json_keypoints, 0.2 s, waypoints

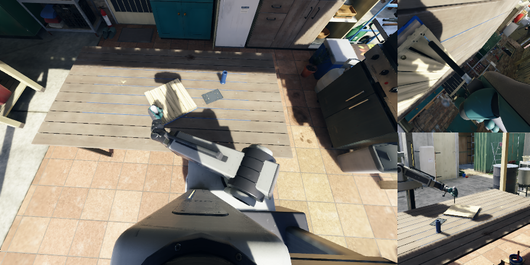R 476 432 146, 94 -35 -5, 33 92 -20, 0, tips 35 65 102, 18 32 74, 5 29 74, -8 26 68, -20 27 70. Base. Camera 9 175 884, 36 1 -93, 3 -100 0
{"arm": {"points": [363.6, 473.8, 151.8, 472.6, 422.9, 148.1, 479.3, 441.3, 144.2], "thumb": [35.4, 65.4, 102.0], "index": [18.5, 31.9, 74.5], "middle": [5.3, 29.0, 74.2], "ring": [-8.2, 26.0, 68.5], "little": [-19.6, 27.2, 69.9]}, "base": [0.0, 0.0, 0.000]}

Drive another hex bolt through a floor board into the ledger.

{"arm": {"points": [364.6, 474.8, 152.9, 473.7, 423.9, 148.8, 480.3, 442.3, 144.9], "thumb": [34.3, 68.2, 100.5], "index": [18.8, 31.6, 73.2], "middle": [5.3, 28.9, 74.6], "ring": [-8.7, 28.9, 52.5], "little": [-16.6, 27.2, 49.9]}, "base": [0.0, -0.1, 0.000]}
